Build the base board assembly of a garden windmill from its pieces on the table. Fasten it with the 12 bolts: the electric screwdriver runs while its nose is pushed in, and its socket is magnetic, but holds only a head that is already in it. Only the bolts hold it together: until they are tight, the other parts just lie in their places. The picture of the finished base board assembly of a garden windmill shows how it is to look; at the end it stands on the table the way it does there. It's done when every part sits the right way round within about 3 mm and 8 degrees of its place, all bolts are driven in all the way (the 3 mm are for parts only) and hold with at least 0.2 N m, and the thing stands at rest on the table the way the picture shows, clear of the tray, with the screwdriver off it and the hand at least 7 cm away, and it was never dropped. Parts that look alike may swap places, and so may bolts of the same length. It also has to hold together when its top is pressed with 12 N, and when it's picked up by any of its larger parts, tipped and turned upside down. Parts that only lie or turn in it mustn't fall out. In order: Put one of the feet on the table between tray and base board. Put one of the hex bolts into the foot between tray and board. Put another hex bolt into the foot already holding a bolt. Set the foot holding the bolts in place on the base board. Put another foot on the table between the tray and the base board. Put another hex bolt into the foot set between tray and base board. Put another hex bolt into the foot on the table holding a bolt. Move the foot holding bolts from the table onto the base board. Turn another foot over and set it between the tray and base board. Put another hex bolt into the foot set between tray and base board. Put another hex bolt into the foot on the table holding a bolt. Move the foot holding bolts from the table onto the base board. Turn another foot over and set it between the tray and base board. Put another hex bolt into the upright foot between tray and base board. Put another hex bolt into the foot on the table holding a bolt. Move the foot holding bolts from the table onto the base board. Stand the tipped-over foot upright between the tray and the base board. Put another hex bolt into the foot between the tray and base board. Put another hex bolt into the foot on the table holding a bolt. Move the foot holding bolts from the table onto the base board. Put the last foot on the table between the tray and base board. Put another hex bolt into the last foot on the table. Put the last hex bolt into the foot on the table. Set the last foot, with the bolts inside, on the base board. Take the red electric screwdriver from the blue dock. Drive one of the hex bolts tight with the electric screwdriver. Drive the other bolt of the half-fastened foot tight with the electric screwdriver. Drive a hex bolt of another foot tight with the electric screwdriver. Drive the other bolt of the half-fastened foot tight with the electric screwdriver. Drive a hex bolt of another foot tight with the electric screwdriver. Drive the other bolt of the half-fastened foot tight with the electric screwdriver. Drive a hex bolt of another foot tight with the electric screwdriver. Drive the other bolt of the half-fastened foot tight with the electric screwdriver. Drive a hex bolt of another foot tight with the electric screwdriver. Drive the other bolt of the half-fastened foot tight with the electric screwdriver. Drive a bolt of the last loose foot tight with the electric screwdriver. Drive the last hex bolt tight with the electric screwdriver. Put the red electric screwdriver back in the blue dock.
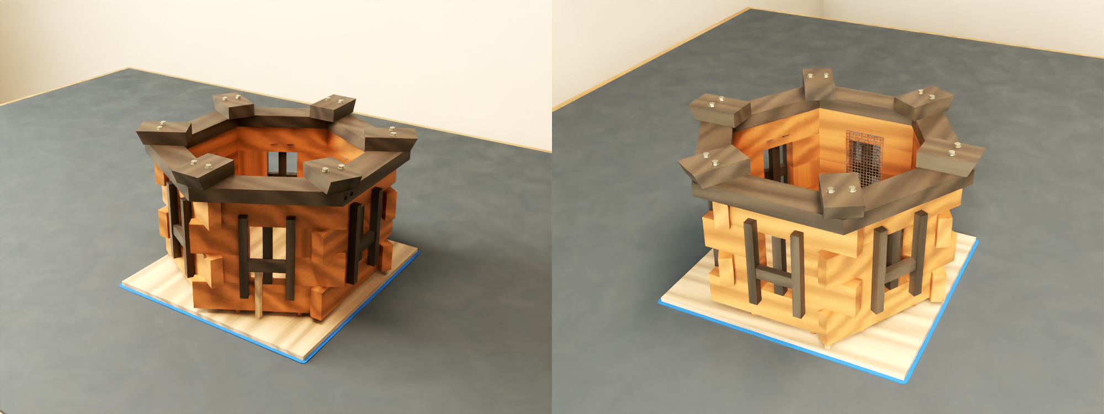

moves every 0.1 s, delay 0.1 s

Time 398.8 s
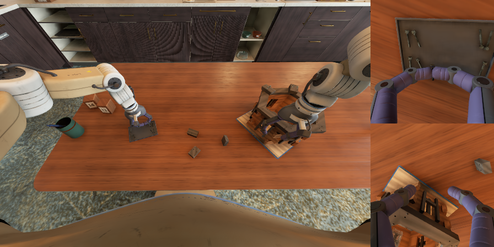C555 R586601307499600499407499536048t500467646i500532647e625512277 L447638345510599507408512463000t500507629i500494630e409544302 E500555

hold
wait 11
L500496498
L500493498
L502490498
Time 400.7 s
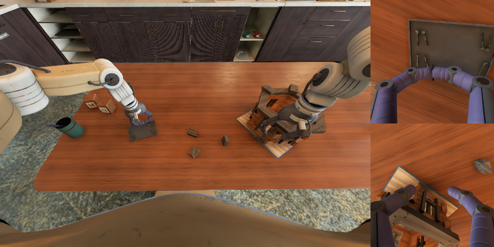C555 R586601307499600499407499535048t500467646i500532647e625512277 L450633344514599509412516455000t500507629i500494630e407543301 E500555

L517496498502485492500
L519497498502484492500
L519498497502485492500
L519497497501486491500
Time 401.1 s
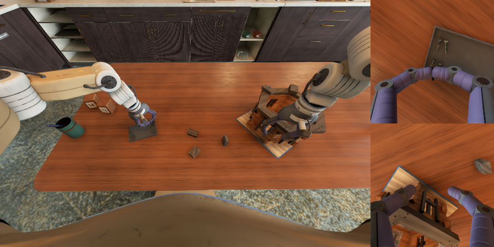C555 R586601307499600499407499536048t500467646i500532647e625512277 L458632344522596516426527438000t500507629i500494630e404546300 E500555

L519497496501485491500
L519497496501485490500
L519498495500486490500
L519498496500486490500
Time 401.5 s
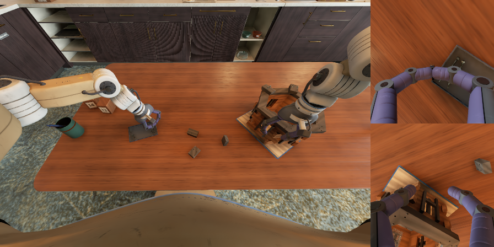C555 R586601307499600499407499536048t500467646i500532647e625512277 L467631343530593522445536424000t500507629i500494630e402551298 E500555

L519498497500486490500
L518498497499486490500e499510497
L518498497499486489500
L518498496499486489500
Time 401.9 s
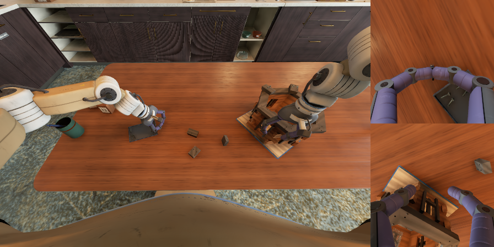C555 R586600307499600499407499536048t500467646i500532647e625512277 L475631343538588528467541415000t500507629i500494630e401555296 E500555

L518497496499487489500
L519497497499487489500
L520498497498487488500
L520498496497487488500i500506497
